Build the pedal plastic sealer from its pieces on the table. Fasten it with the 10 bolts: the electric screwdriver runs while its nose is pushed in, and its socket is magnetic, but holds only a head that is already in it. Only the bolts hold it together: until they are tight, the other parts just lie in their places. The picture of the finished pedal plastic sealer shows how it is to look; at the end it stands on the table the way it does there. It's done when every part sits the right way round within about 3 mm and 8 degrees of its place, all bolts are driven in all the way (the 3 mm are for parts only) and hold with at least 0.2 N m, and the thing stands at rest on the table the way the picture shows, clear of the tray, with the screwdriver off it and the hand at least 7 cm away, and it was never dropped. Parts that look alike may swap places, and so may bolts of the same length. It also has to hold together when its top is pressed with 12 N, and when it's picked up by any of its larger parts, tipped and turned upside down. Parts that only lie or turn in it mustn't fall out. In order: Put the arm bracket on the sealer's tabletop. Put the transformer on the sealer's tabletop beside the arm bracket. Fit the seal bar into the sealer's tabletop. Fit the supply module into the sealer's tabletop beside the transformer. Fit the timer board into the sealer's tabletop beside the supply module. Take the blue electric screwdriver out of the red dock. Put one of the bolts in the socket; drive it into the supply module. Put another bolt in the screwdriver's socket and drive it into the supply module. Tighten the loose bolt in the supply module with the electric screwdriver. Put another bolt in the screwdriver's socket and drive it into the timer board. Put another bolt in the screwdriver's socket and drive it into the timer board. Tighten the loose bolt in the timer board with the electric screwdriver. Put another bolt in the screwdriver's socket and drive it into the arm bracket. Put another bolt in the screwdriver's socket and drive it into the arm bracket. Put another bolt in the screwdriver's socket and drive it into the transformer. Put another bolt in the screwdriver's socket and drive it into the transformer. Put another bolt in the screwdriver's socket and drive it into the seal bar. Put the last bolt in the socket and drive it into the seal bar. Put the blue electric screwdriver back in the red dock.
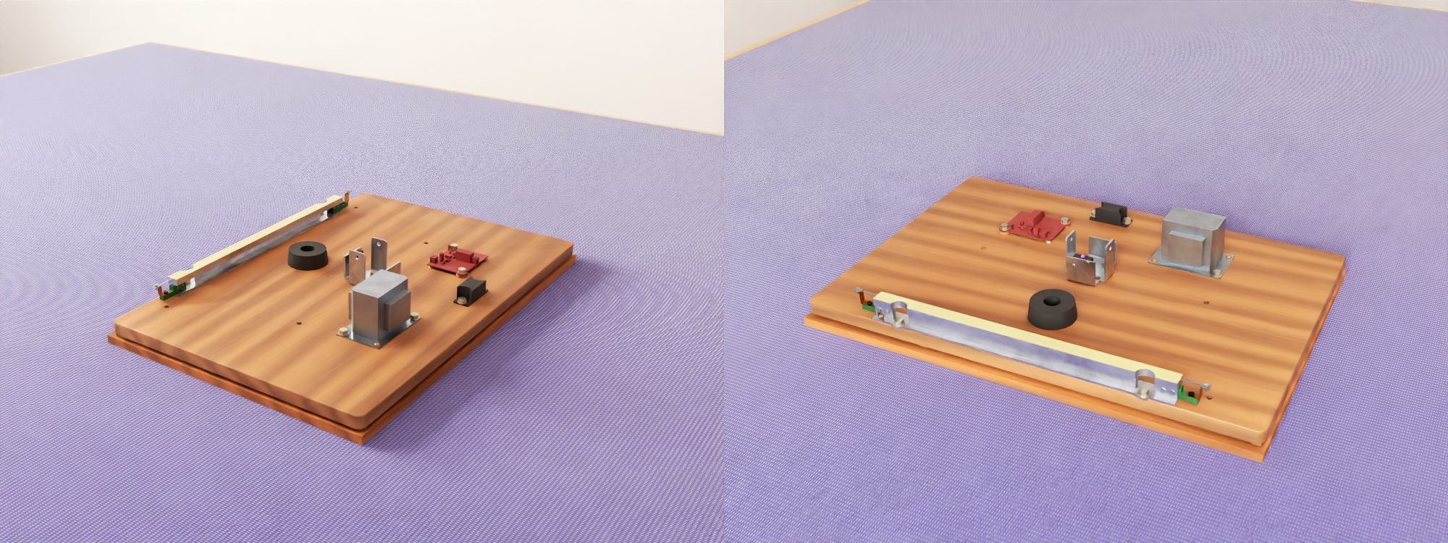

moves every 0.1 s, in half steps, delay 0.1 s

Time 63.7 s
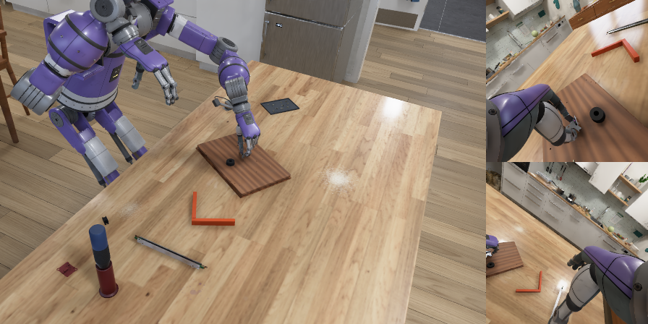C538 R452632493501600500591499458096t515488623i521606624m504606625r487607622e378636490 L517721557500600501445500584014t515473624i516433626m506455562r490457556e492671652

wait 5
Lt502487497
hold
hold
hold
hold
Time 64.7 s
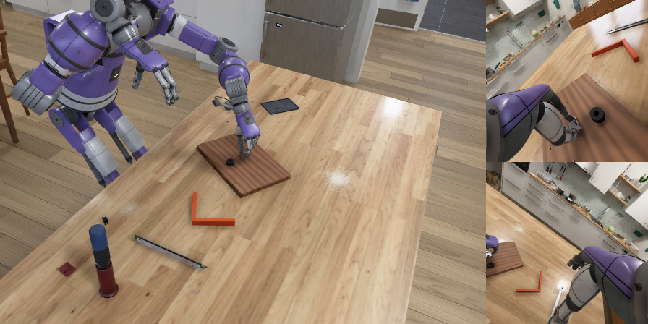C538 R452632493501600500591499458096t515488623i521606624m504606625r487607622e378636490 L517721557500600501445500584014t516473625i516433626m506455562r490457556e492671652

hold
hold
hold
hold
hold
Lt501487497
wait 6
L500504500
L503508501498500501500
L503512501496500502500
L503512501
L501512502498500501500
L500510500
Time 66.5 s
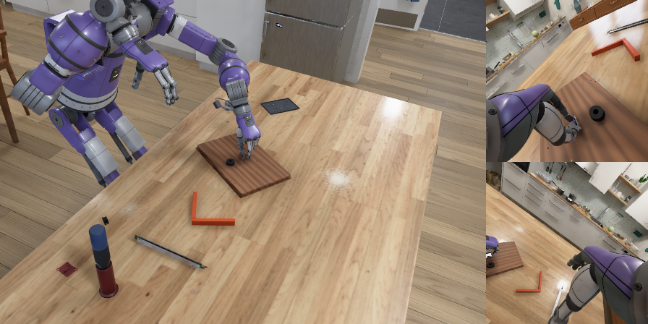C538 R452632493501600500591499458096t515488623i521606624m504606625r487607622e378636490 L517724557499600499445500584014t516473625i516433626m506455562r490457556e492673652

L501508502
L500504500
hold
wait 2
Lt500487497i501512497
L500502500
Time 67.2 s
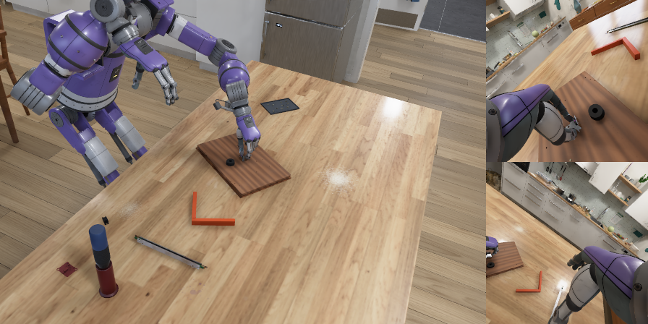C538 R452632493501600500591499458096t515488623i521606624m504606625r487607622e378636490 L518725557499600499445501584010t516471624i515437625m506455562r490457556e491673653

hold
Li502512497
Lt501487496
Li502512496
hold
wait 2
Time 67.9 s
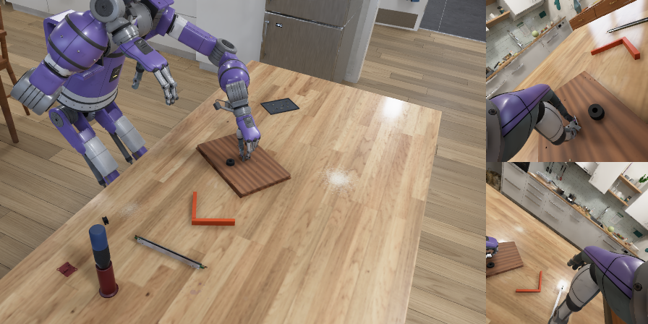C538 R452632493501600500591499458096t515488623i521606624m504606625r487607622e378636490 L518725557499600499445501584010t515471624i515436625m506455562r490457556e491673653

hold
Lt500492498i501508498
Lt500498500i500502500
Lt500501500i500499500
Lt500501500i500499500
Lt500502500i500498500
Lt500502500i500498500
Lt500507500i500493500m500501503r500501503
Lt500508500i500491500m500501506r500502506
Lt500507500r500502508
Lm500500506
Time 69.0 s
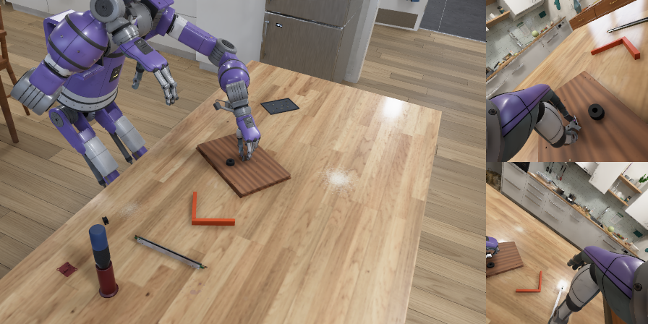C538 R452632493501600500591499458096t515488623i521606624m504606625r487607622e378636490 L518725557499600499445501584022t515479624i515427625m506456567r490459560e491673653

Lm500500506r500501504
hold
Lm500500503r500500502
hold
hold
L500498500
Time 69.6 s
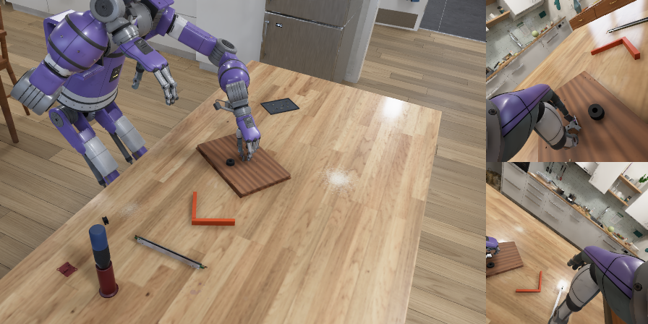C538 R452632493501600500591499458096t515488623i521606624m504606625r487607622e378636490 L518725557499600499445501584026t515482624i515425625m506456574r490460566e491673653

L500492500
L500482500
L500472500e508482503
L500458500
L500450500
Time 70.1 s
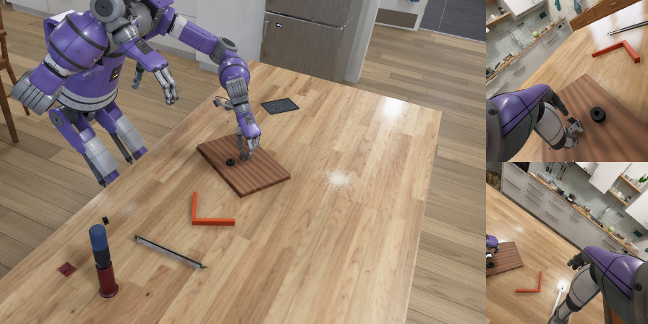C538 R452632493501600500591499458096t515488623i521606624m504606625r487607622e378636490 L517719557499600498445501584026t515482624i515425625m506456574r490460566e493670653

L500456500
L500470500
L500486500
hold
hold
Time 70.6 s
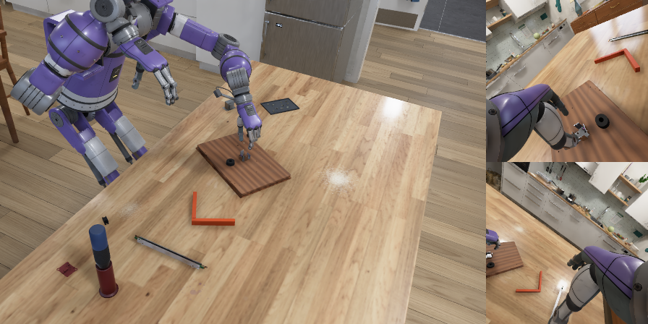C538 R452632493501600500591499458096t515488623i521606624m504606625r487607622e378636490 L517712557499600499445501584026t515482624i515425625m506456574r490460566e494668653

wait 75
L501500502
L505492511501498502500
L515480530498492505500
L529462557496486506500e499500546
L541448585497482508500e495504565
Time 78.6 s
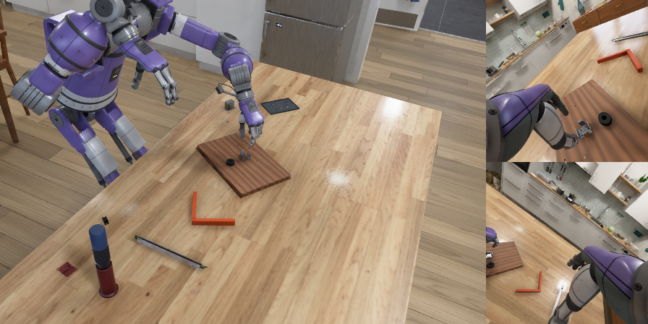C538 R452632493501600500591499458096t515488623i521606624m504606625r487607622e378636490 L520708563496600497441500581026t515482624i515425625m506456574r490460566e494667658

L547432609497480508500e492500581
L548418633497478508500e486494595
L541408650498476505500e480488602
L532402663501476502500e473482606
L517406660504480498500e469478597
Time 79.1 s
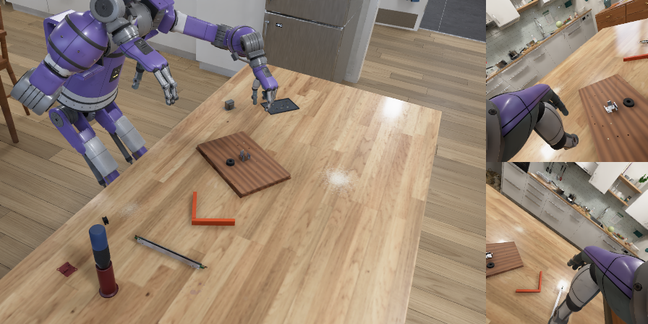C538 R452632493501600500591499458096t515488623i521606624m504606625r487607622e378636490 L531688597493600494426499568026t515482624i515425625m506456574r490460566e490665682

L507406654506482495500e465472590
L495418635508486494500e466472578
L488434607510490493500e472474559
L486450579509492495500
L491470547507494496500
